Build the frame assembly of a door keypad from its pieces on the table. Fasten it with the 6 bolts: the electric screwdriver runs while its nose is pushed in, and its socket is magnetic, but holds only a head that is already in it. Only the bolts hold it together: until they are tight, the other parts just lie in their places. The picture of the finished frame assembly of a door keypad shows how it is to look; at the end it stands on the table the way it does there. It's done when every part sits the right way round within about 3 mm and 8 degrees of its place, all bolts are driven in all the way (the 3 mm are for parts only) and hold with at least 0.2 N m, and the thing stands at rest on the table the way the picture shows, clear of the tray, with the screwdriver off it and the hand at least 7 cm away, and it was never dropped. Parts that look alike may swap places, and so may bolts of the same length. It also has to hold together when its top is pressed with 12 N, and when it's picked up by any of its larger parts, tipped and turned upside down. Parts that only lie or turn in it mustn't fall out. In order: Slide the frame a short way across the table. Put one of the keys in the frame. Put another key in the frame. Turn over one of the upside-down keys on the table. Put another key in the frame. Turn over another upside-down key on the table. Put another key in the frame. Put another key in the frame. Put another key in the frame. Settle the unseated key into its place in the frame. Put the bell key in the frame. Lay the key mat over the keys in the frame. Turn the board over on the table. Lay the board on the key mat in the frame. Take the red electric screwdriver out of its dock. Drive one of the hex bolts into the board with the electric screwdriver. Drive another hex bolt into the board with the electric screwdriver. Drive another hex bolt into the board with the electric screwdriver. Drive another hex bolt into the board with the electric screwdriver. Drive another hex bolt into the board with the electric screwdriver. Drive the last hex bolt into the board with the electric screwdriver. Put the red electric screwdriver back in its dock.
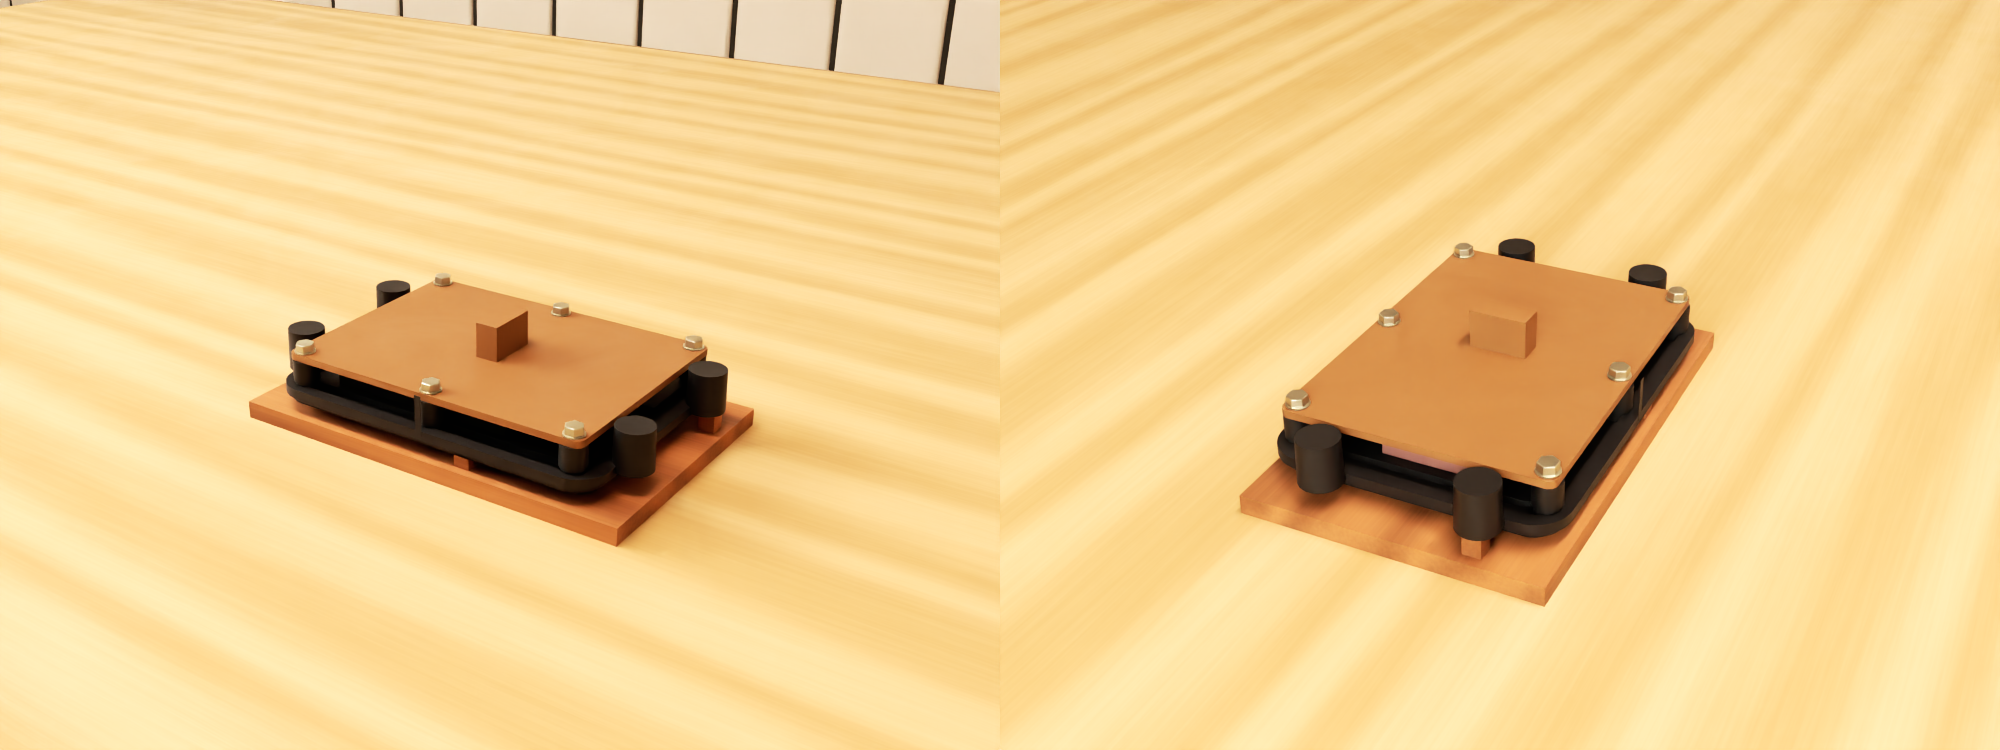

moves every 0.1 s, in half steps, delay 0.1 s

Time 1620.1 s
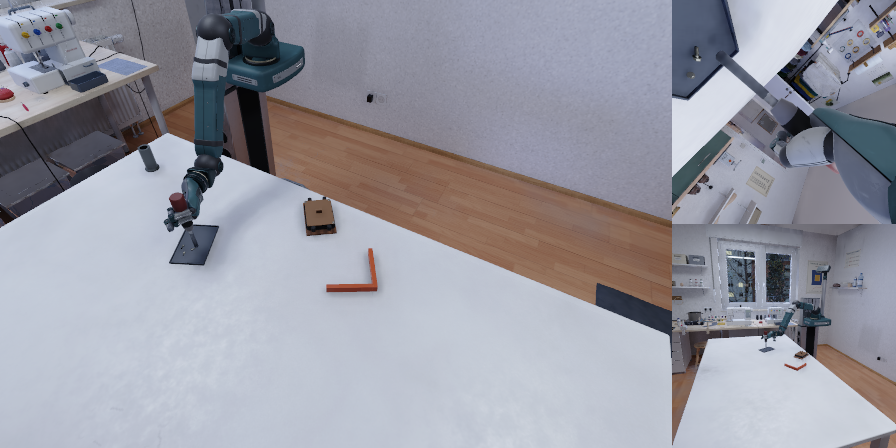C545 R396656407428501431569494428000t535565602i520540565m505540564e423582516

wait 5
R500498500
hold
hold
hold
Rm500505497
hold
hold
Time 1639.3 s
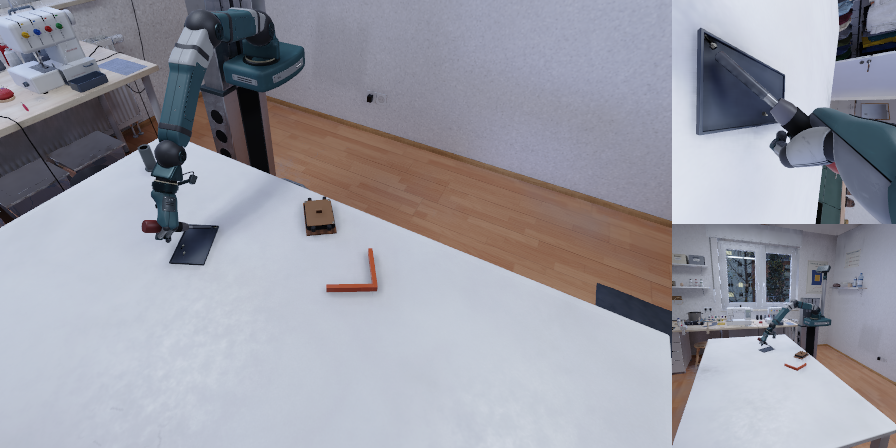C545 R382684420444581485545514412000t535565602i520540565m505540564e415581518

hold
Rm501505496
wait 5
R506498498
R510498492503496501500
R513498489505492502500m500505497
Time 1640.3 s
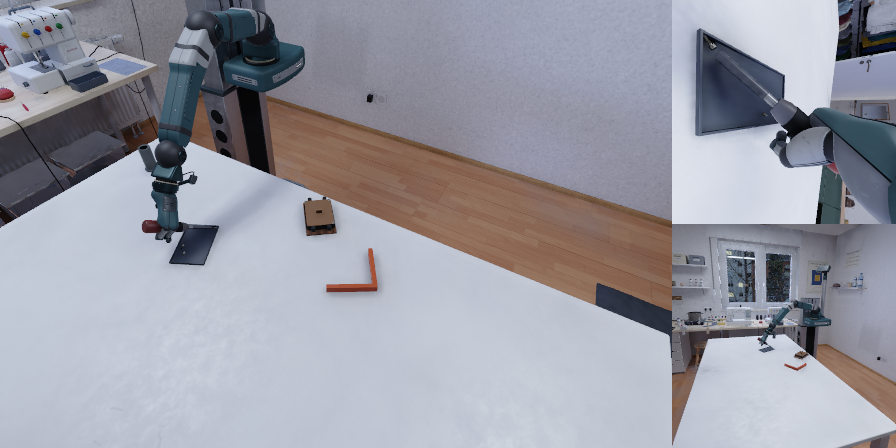C545 R383684419444581484545515412000t535565602i520540565m506540564e415581518

R515498488505492502500
R512498492504494501500
R509500497503496501500
R509500501500498500500m500505496
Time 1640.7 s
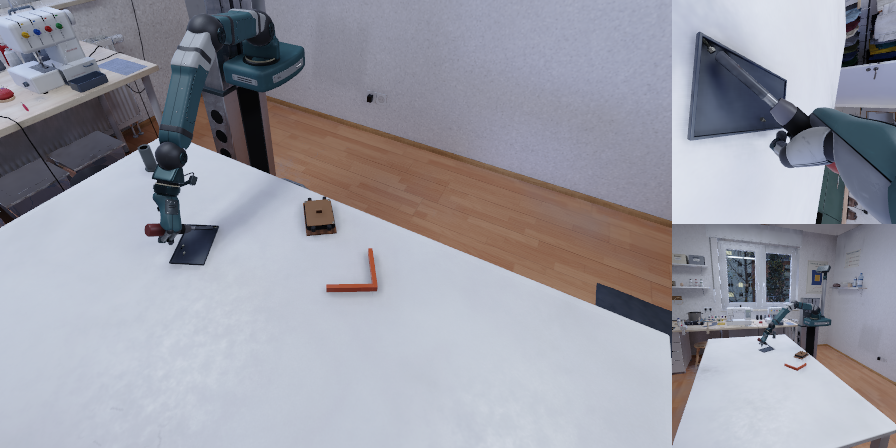C545 R385684417442580484549519415000t535565602i520540565m506540564e416583517

hold
R507500502
R505502502
R504502501
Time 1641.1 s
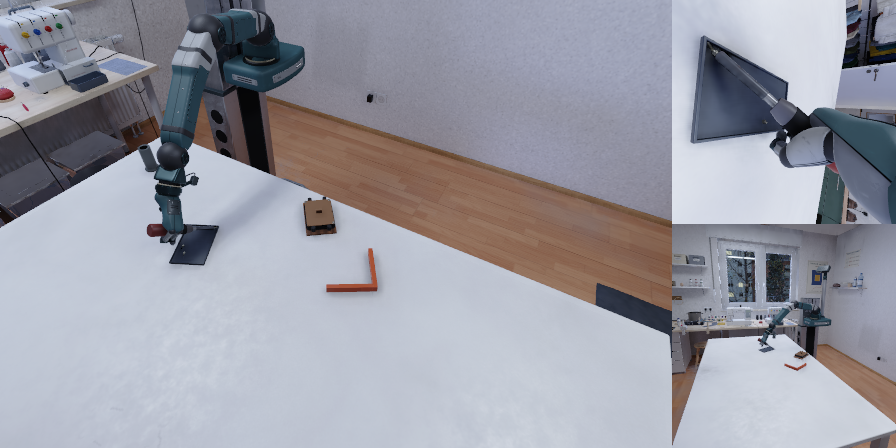C545 R385685418442580484550519415000t535565602i520540565m506540564e416583517

R503502501i502508493
hold
R503498501
R501498504499502498500
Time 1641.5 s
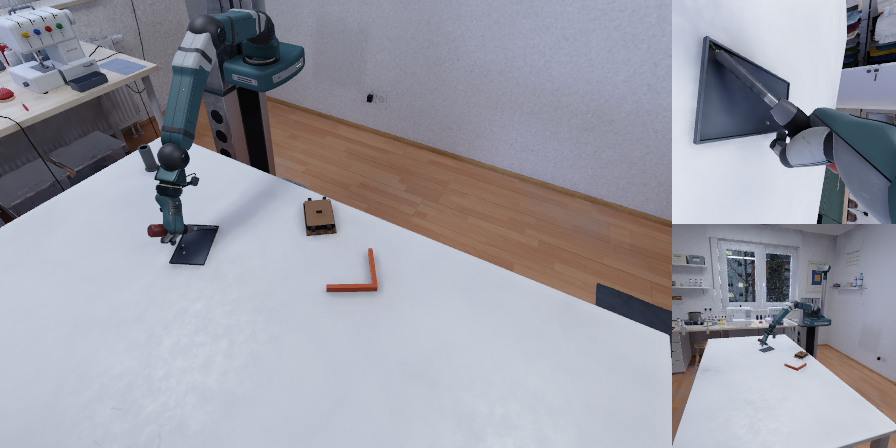C545 R385685418442580484550519415000t535565602i521540564m506540564e416583517

R497500510496506495500
R493500515492510494500
R491500518491512493500
R491500518491512493500
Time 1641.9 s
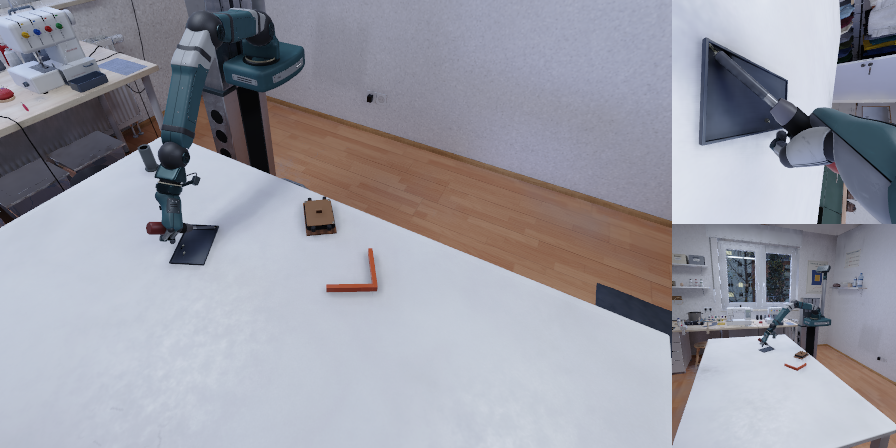C545 R384686420444581484545514412000t535565602i521540564m506540564e416581518

R491500518492510494500i501509494
R494500519492510494500
R494502519489510493500m499505497
R495502517489510493500
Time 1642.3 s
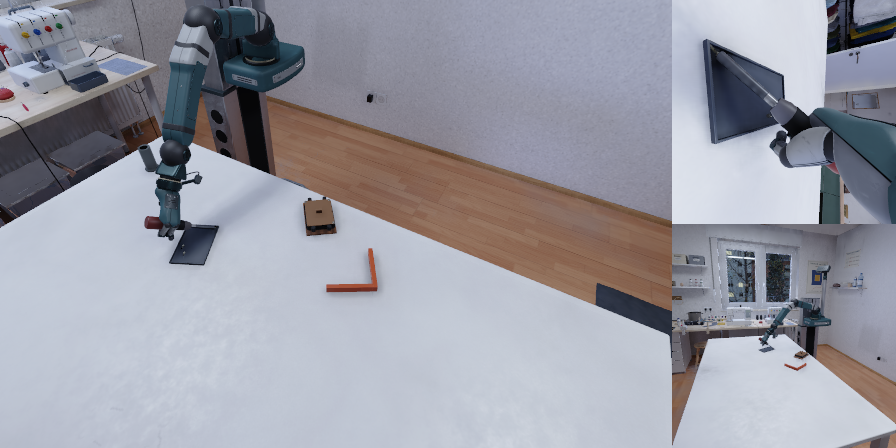C545 R383686423447583483538506408000t535565602i521540565m506540563e415578519

R495502517490508495500
R495502517488508496500
R496502518488508496500i501509493
R498500513490506497500m501505496
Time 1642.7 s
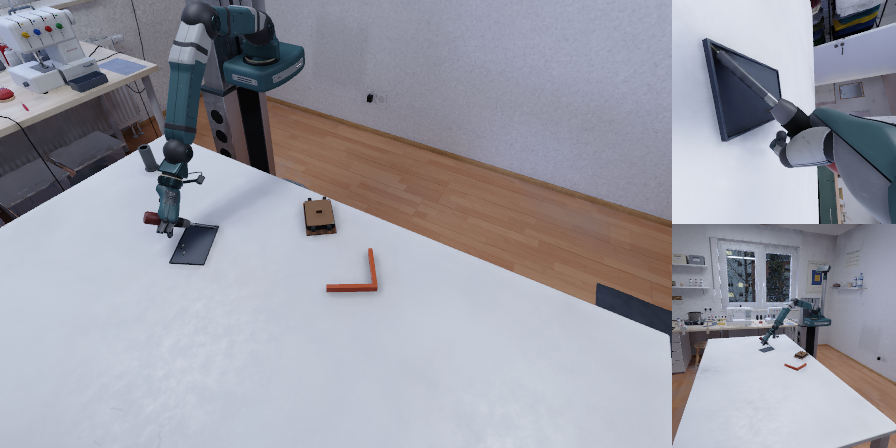C545 R381686427449584480531496405000t535565602i521540565m505540564e413576520

R500500506495502498500
R503498501
R504496499
R504494499
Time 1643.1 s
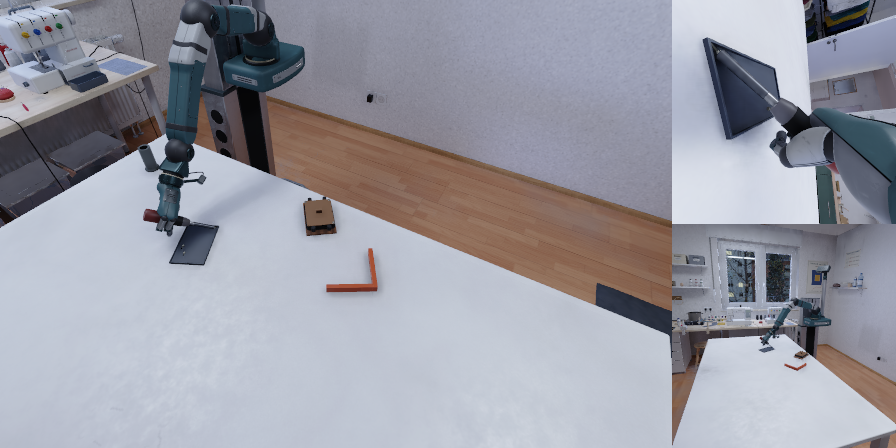C545 R381686428450584478528493404000t535565602i520540565m506540563e413575521

R504492499m500506497
hold
R504494499
hold
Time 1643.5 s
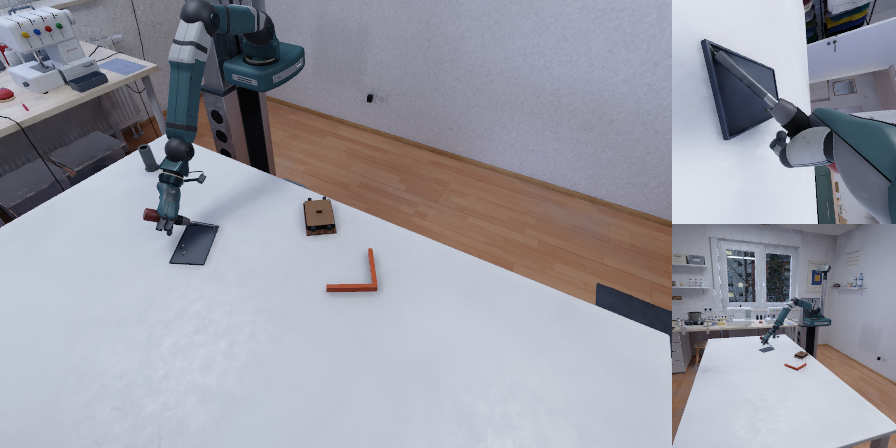C545 R381686428449583478529493405000t535565602i520540565m505540564e413575521

R500496500
R498496501500500500500
R497494499
R497494497
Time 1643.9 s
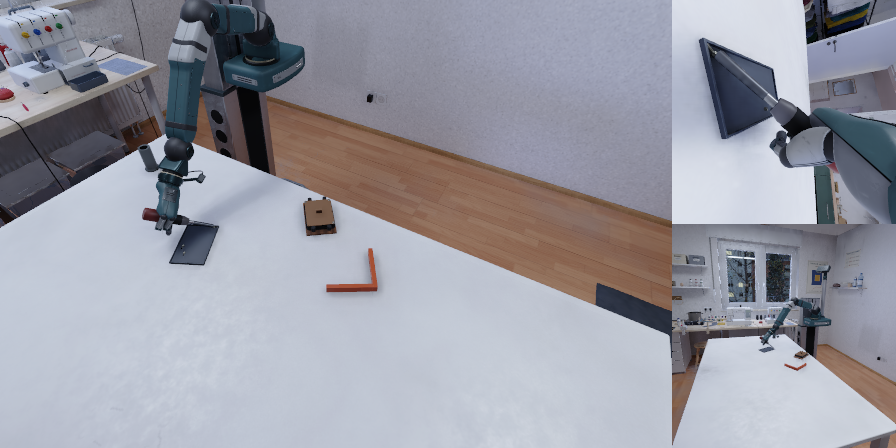C545 R380685428449583478529493405000t535565602i520540565m505540564e413574521

R497492497
R499486498498500501500m500505496
R503478497497498503500
R509474495494494506500
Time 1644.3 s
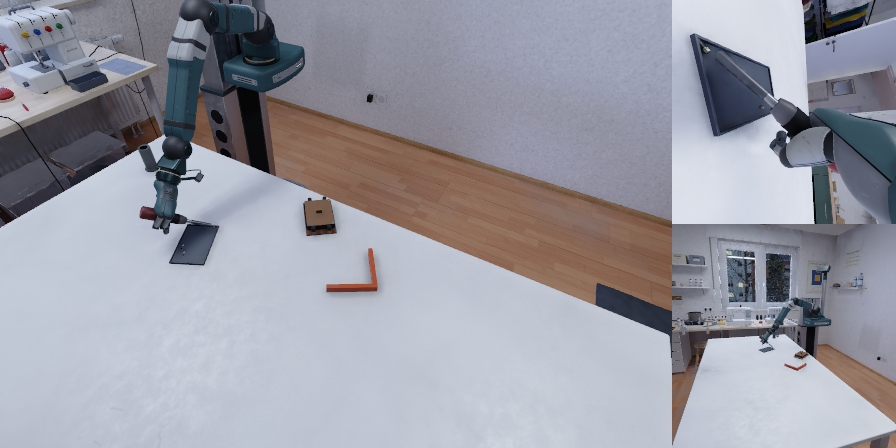C545 R380683427448582477529492405000t535565602i520540565m505540564e413574521

R514472493490490514500i501509494
R520470491488486519500
R523470492486484522500
R525470493485484524500
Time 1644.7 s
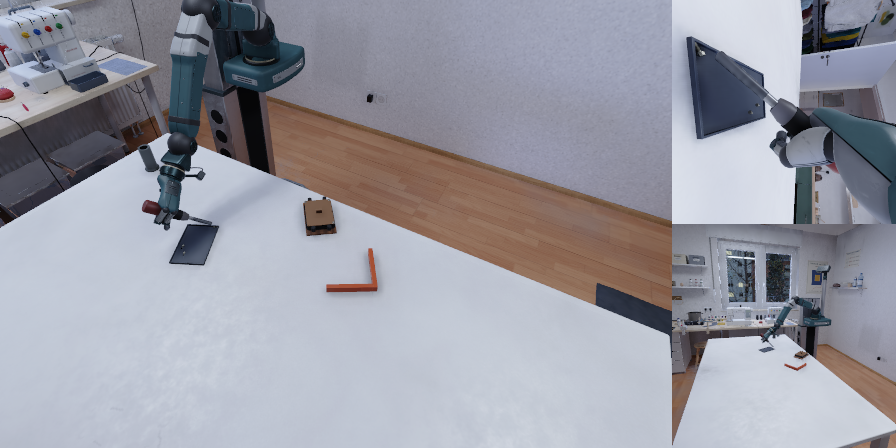C545 R382677425441574466539489408000t535565602i520540565m505540564e415571522

R530468494485484524500
R533468497485484524500
R532470500483486525500
R532472501483486525500
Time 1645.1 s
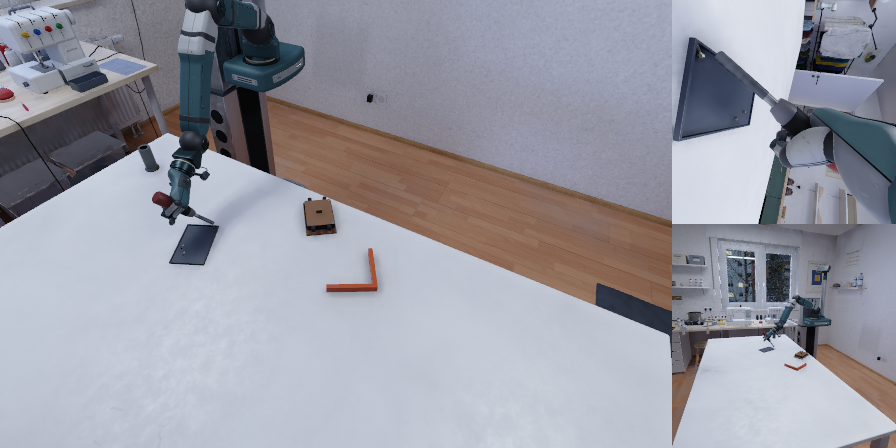C545 R388669423434557451551487415000t535565602i520540565m505540564e418568522

R533472503484488527500
R534474507484488527500
R533474510483488525500
R534474512483490525500
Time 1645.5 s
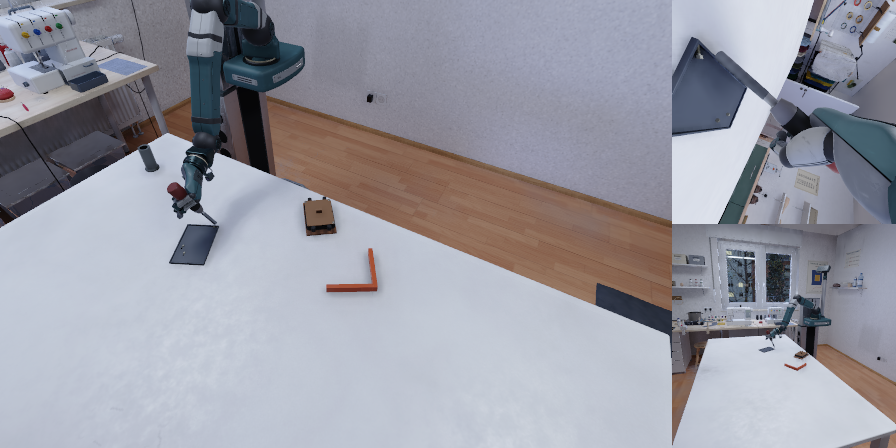C545 R396663424430536439562488422000t535565602i520540565m505540564e421567522

R534476513481490526500
R535480515481492526500
R532484514483494523500
R528486514486494520500
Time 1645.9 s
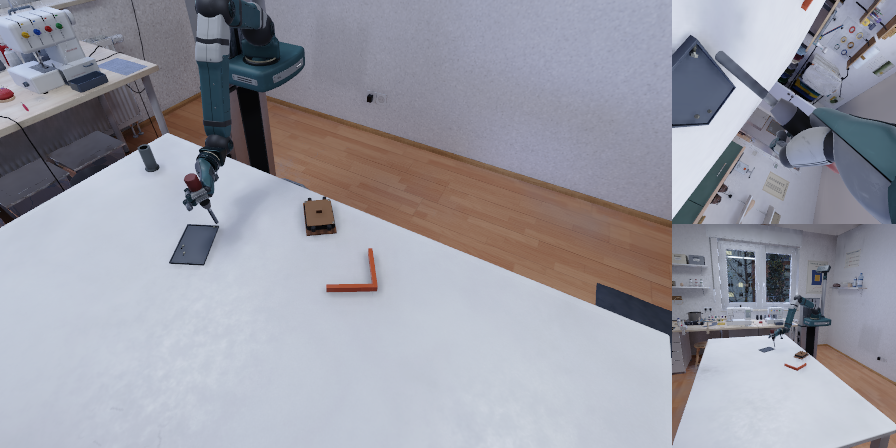C545 R403657427429513430569491428000t535565602i520540565m505540564e425568521

R522492514491496516500
R514494510493498511500
hold
hold
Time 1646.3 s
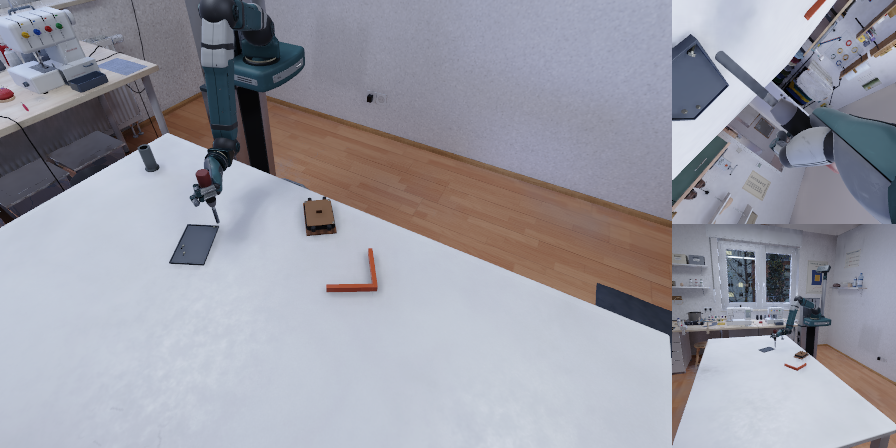C545 R407655429430501428572494431000t535565602i520540565m505540564e427570520

hold
Rm501506496
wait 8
Rm500505496
hold
Ri501509493
hold
hold
hold
Rm500506496
hold
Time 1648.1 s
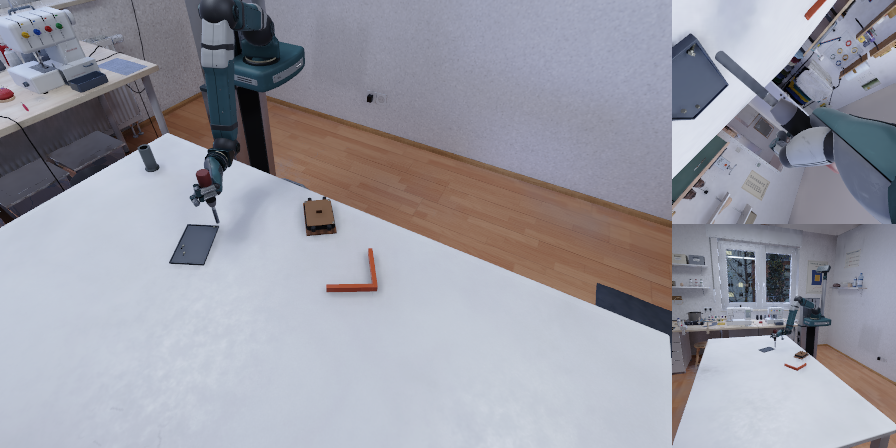C545 R407655429430501428572493431000t535565602i520540564m506540563e427570520

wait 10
R491502499i502509494m500506497
R475506496500504500500
R469510496502506499500
R472514497
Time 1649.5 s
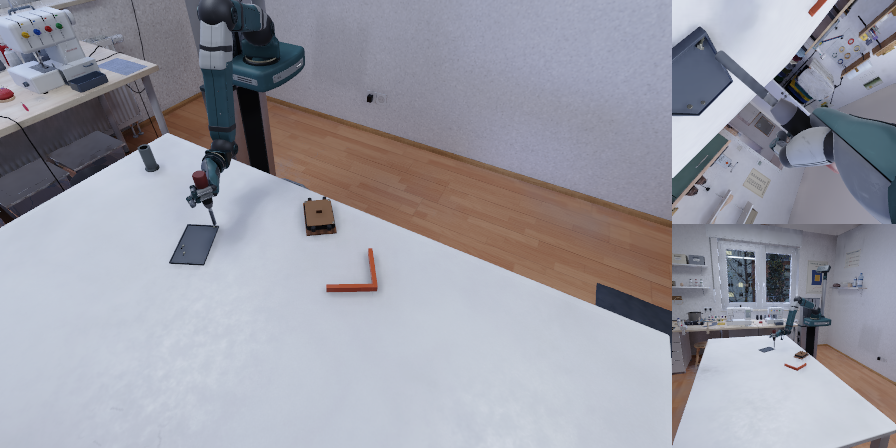C545 R404656428429500430570494429000t535565602i521540565m505540564e426571519

R483516500
R492518503499502498500
R497518503m500505496
R498516501
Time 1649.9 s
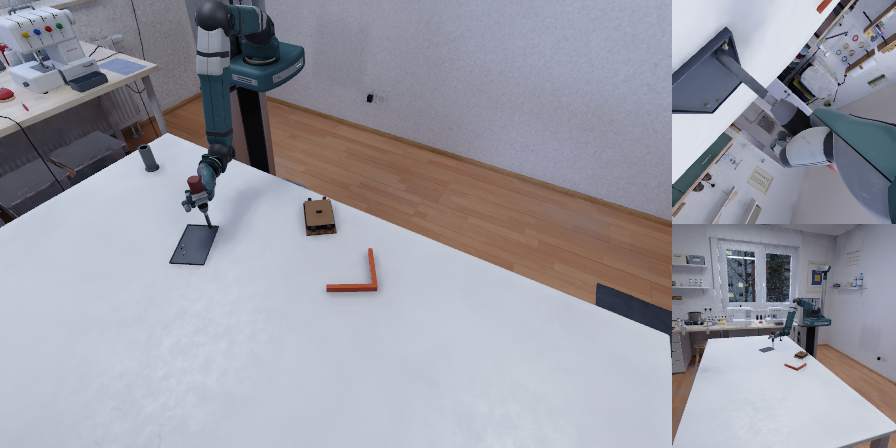C545 R400660428428501431569493428000t535565602i521540565m505540564e424574518

R500510500i501509493
R500512500
hold
hold
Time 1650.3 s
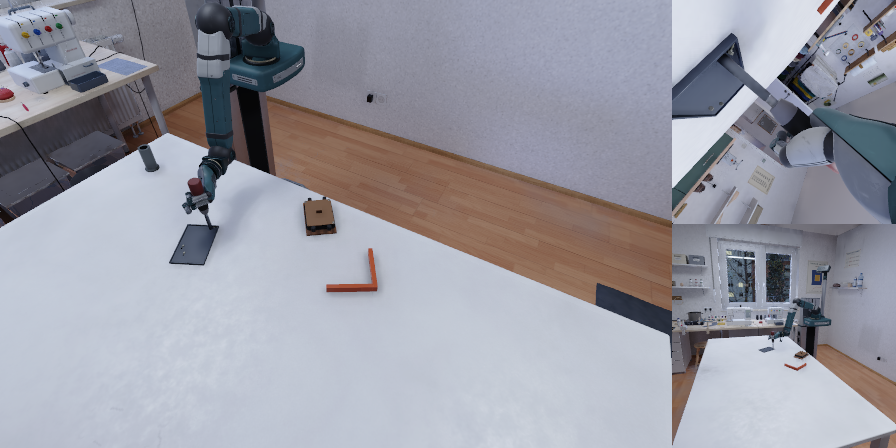C545 R400661428428502431569493428000t535565602i520540564m505540564e424576518

R499498503i501509494
R499488503
R496484501502500499500
R494480496503502497500
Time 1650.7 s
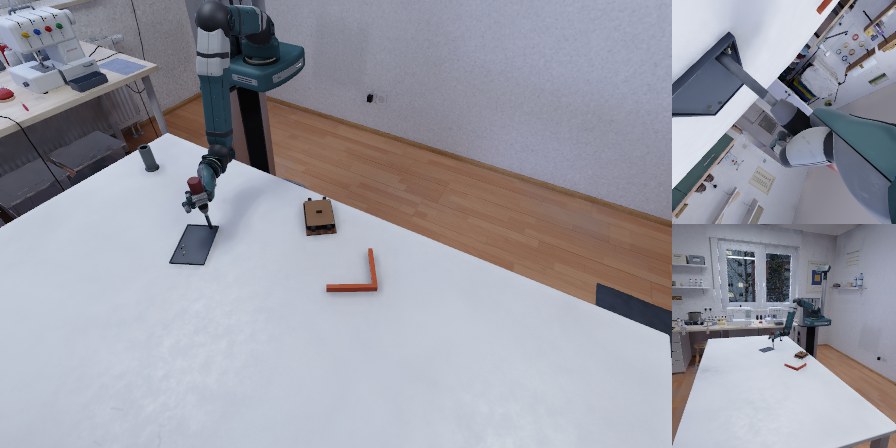C545 R400660428428502431569493428000t535565602i520540565m505540564e424575518

R487490492509502490500
R478504486515504482500
R473512484519506476500
R473516482521506474500
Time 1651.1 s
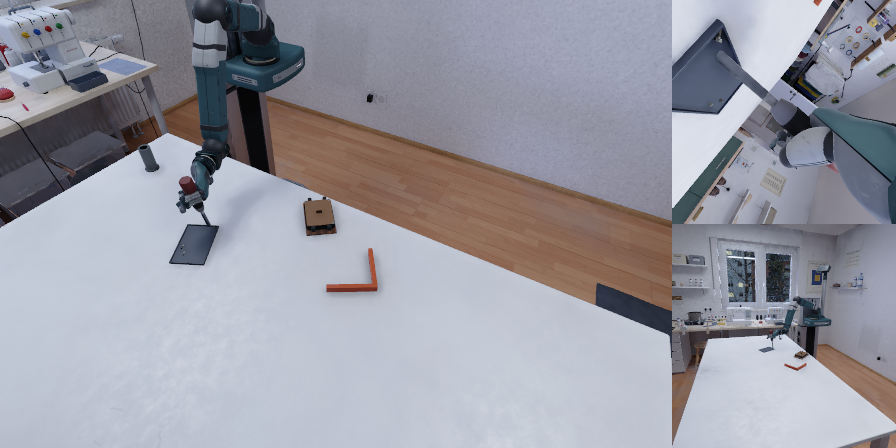C545 R396660426427514433566493426000t535565602i520540565m505540564e422571520

R473518482520508472500
R471520485522510471500
R475522490522510471500
R478524493522512471500
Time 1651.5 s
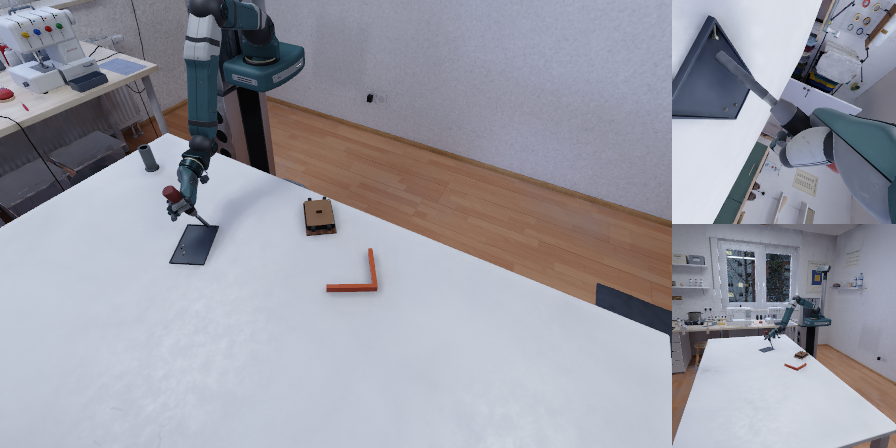C545 R390665422428538442560492420000t535565602i520540565m505540564e420569521

R477524495522512471500
R477524495520514472500
R480526498520514472500
R479526501521514474500
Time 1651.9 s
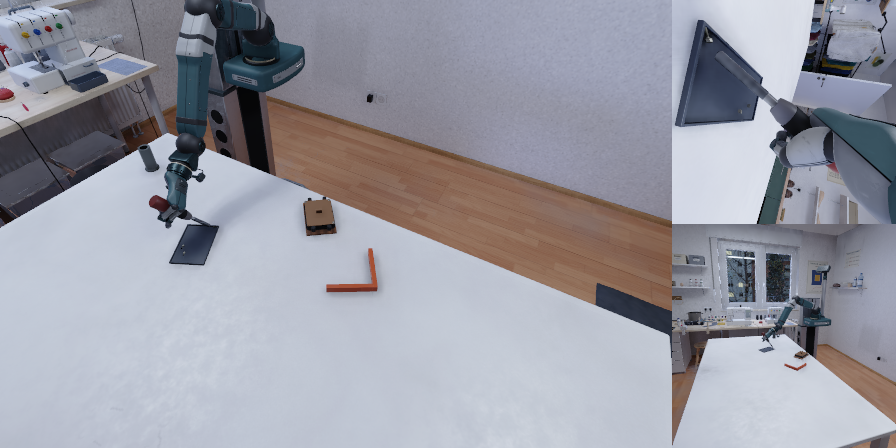C545 R384672422434561456550493414000t535565602i520540565m505540564e417570522

R480524505519516474500
R486526507519516474500
R489526506517514477500
R491522505515512482500
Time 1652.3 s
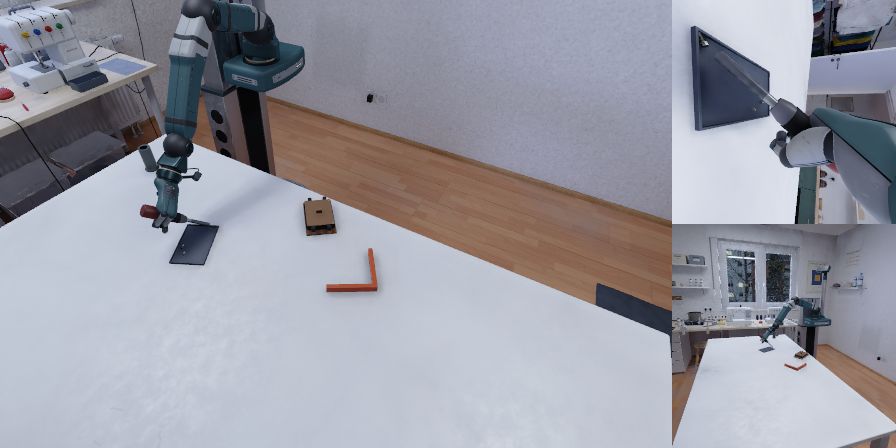C545 R380679424442577474539498408000t535565602i520540565m505540564e414572521

R496518508511508488500
R506516506506504492500
R510512503m501505496
hold
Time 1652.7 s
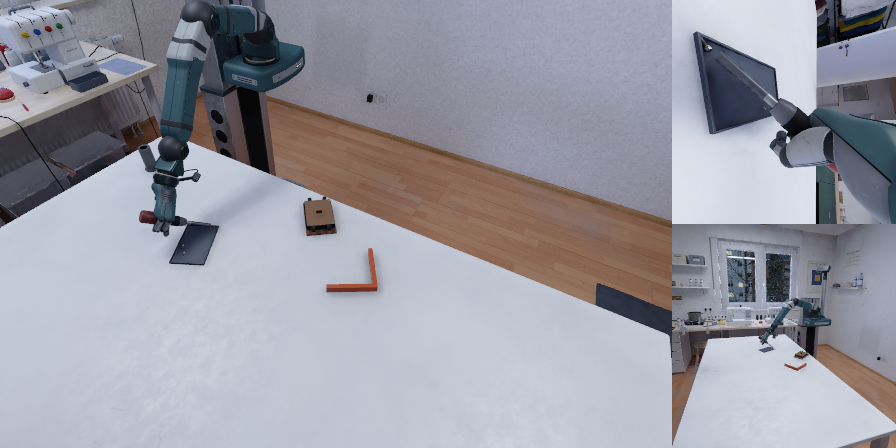C545 R380684425447583482534501406000t535565602i520540565m505540564e413575521

hold
hold
hold
hold
hold
hold
hold
Rm500505497
hold
hold
hold
Rm500505496
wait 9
Ri501508493
hold
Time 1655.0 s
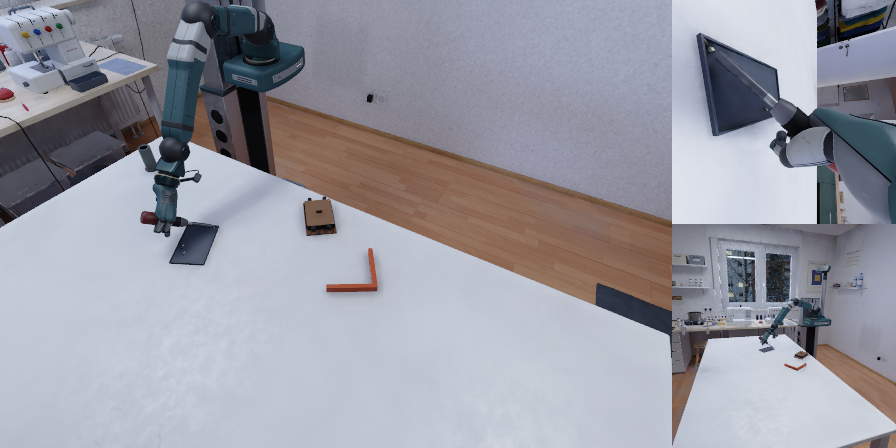C545 R380684425447583482534501406000t535565602i520540565m505540564e413576520

hold
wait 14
Ri502509494
hold
R506500498504498499500
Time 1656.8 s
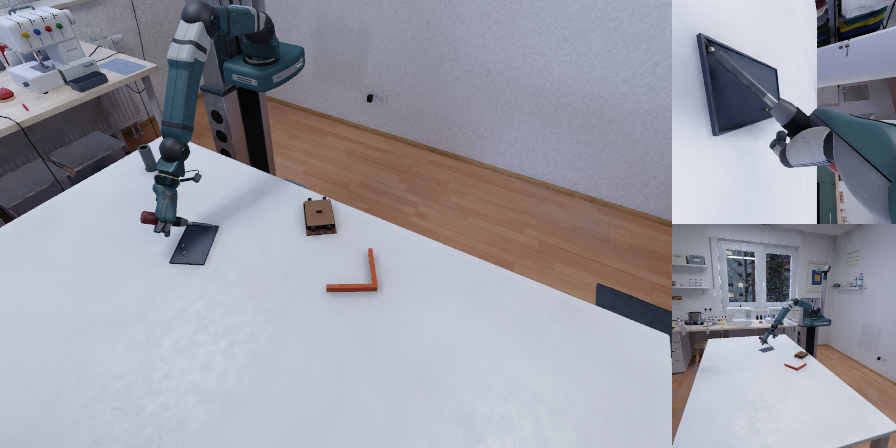C545 R380684425447583482534501406000t535565602i521540565m505540564e413576520

R507502495508496499500i501509494
R508502493508496499500
R508502497
R509502501502498499500
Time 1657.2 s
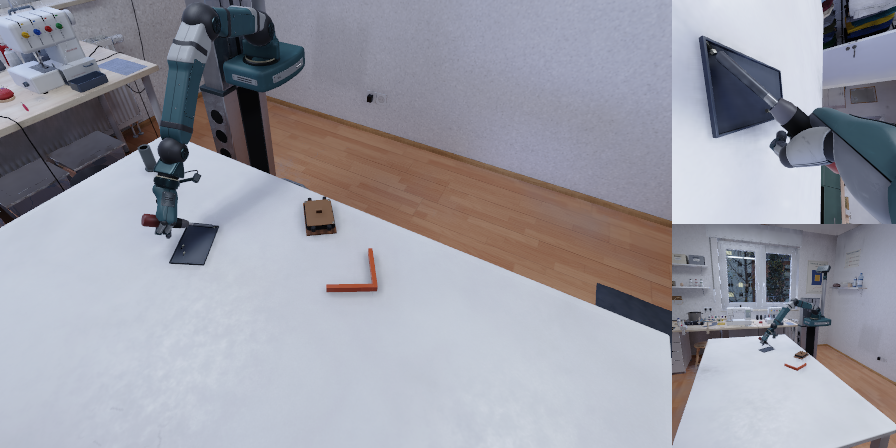C545 R381685424448584485536505407000t535565602i521540565m505540564e414577520

hold
R506500500
R504504501
R505504502
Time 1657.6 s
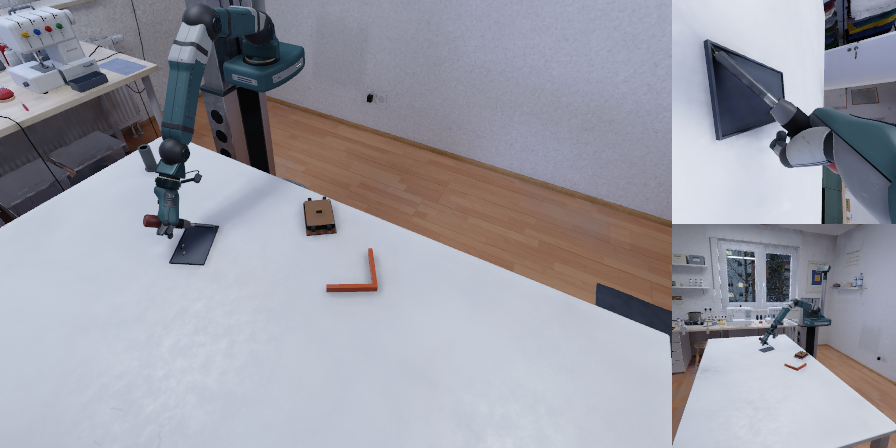C545 R382686425448584485536506407000t535565602i521540565m505540564e414577520

hold
R505500502i501509493
hold
R504500501503498501500
R508498493505492502500
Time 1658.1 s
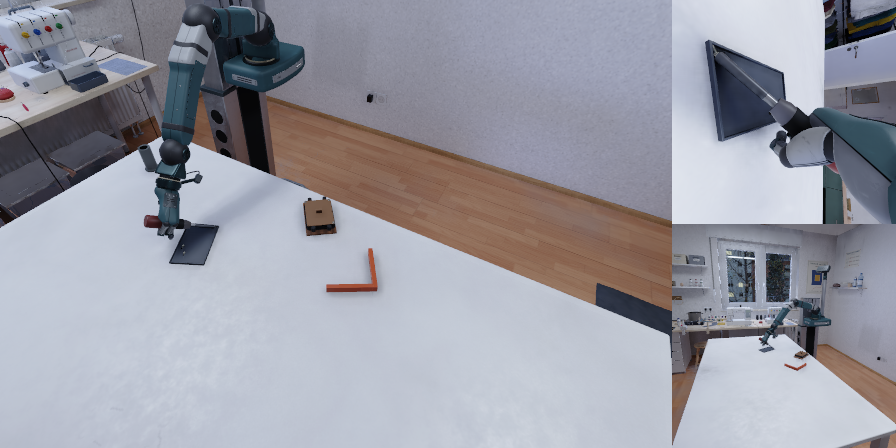C545 R382686425448584485536506407000t535565602i520540565m505540564e414577520

R511498488508490506500
R512498487510488505500
R512498485508488506500
R512498485508488506500m500505497
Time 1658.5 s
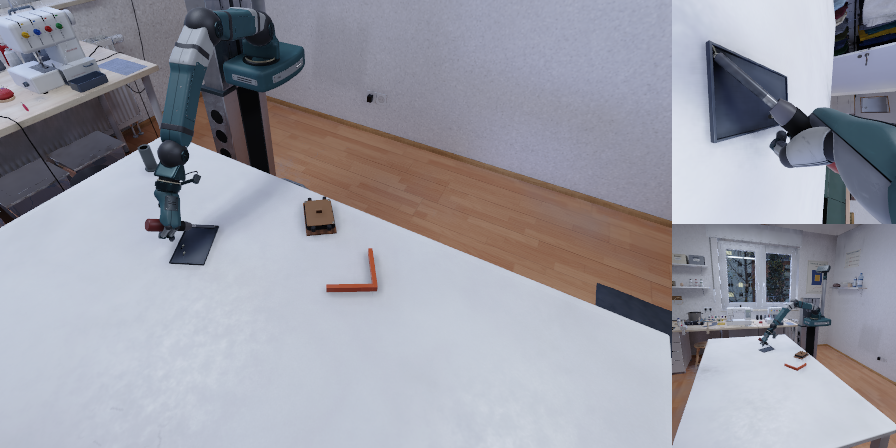C545 R384686422446583487542513410000t535565602i520540565m505540564e415579519

R512498487508488506500
R512498487506486506500
R512498487506486506500
R514498487506488506500
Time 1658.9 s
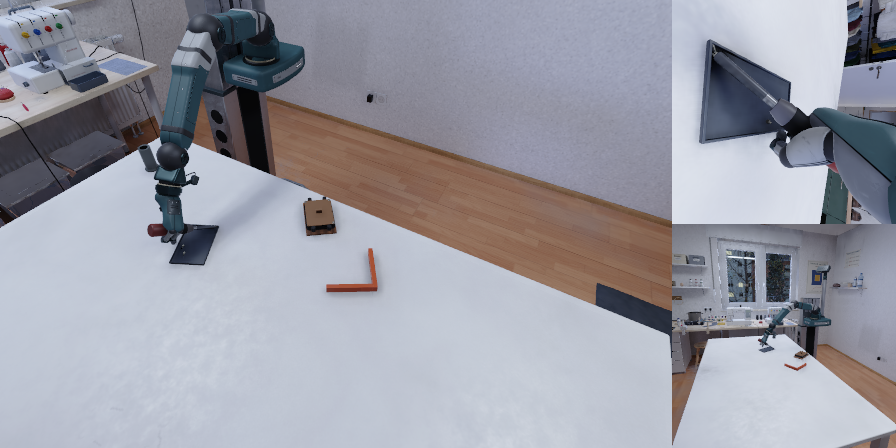C545 R385686419443581486550521416000t535565602i520540565m505540564e416583517

R516498486506488506500
R516498486506488506500
R516498486506488506500
R515498488504488505500
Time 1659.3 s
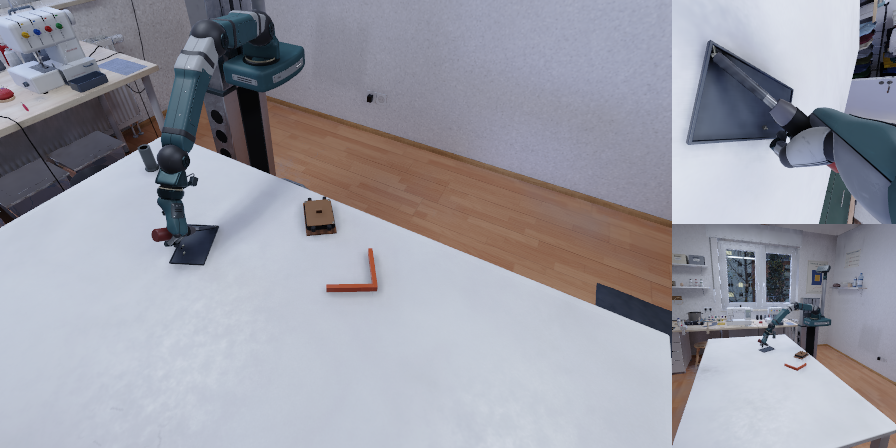C545 R388686415441579485556527422000t535565602i520540565m505540564e418586516

R515498488504488505500
R515498488504486505500i501509494
R515498488505486507500
R515496488502488506500
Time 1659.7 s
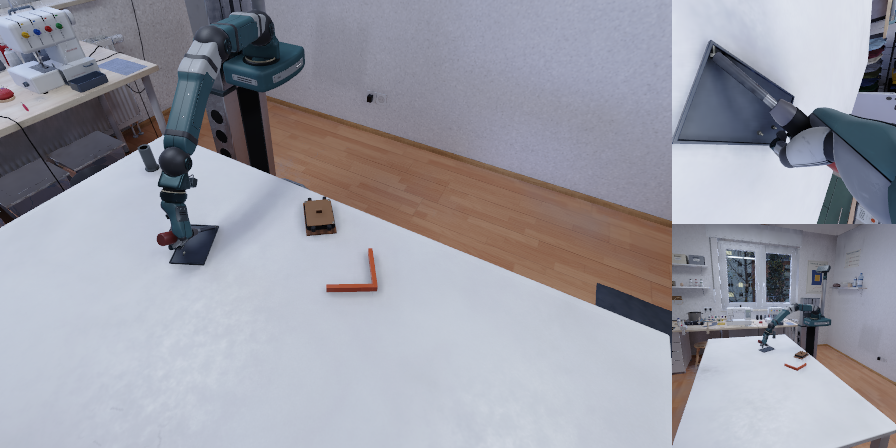C545 R391685412438576481562533429000t535565602i520540565m505540564e419589515

R512496492501492504500
R506496498501496502500
R503498501m500504496
R502496499
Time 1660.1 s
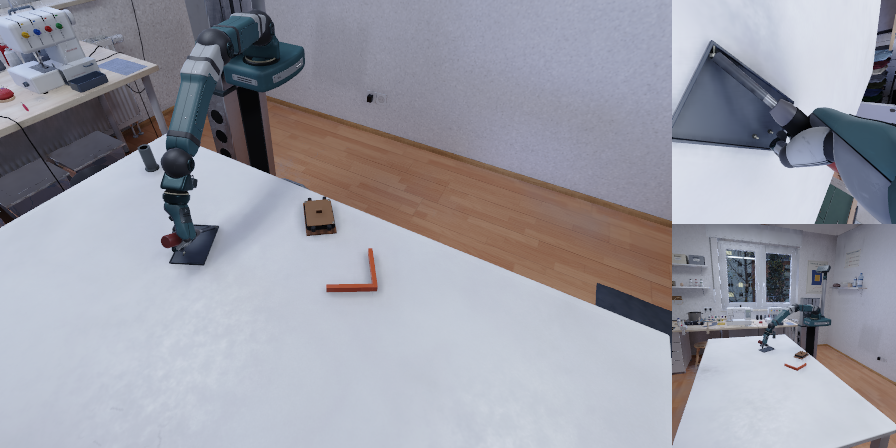C545 R393685411437575479565536433000t535565602i520540565m505540564e421591515

R502494499
R503494501m501504496
R503492501
hold
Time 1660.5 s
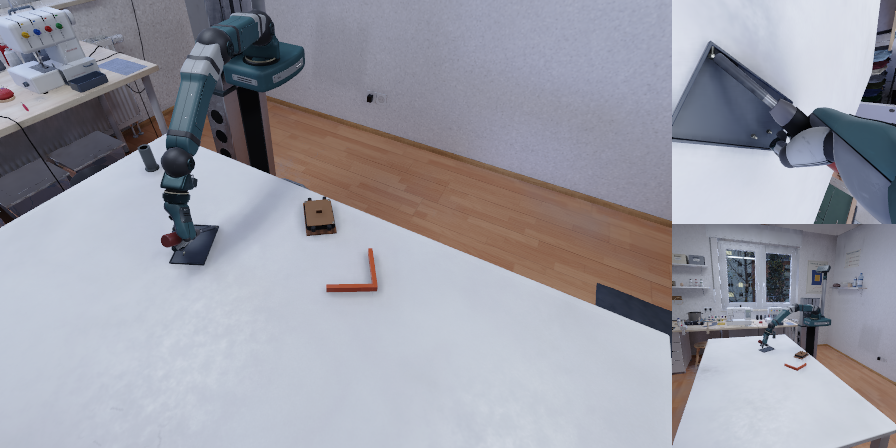C545 R393684411437575479565536433000t535565602i520540565m505540564e421591515

R503494501i502509494
R502496499
R501496496
R501494496
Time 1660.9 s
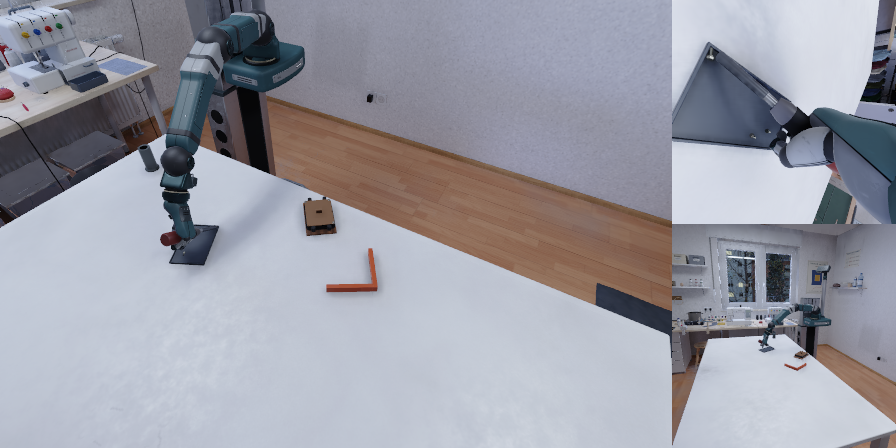C545 R393683411437575479565536433000t535565602i521540565m506540564e421590515

R498492494
R498490494
R501486496497500499500
R504478499494498500500
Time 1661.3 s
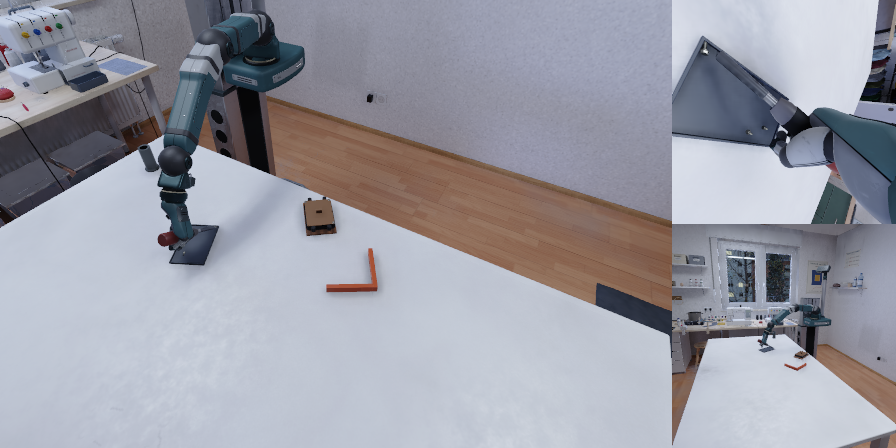C545 R392682409437575479565536433000t535565602i521540565m506540564e420591515

R509472501487496505500
R513470508479494507500i501509493
R517468513474494509500
R522466516472492510500
